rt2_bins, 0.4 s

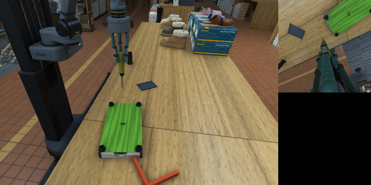R 502 -145 257, 2 0 -100, 28 -96 1, 34. Base. Camera 708 -931 610, -12 81 -57, 99 15 2

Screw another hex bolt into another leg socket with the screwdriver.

0 104 68 128 127 127 107 206 128 128 128
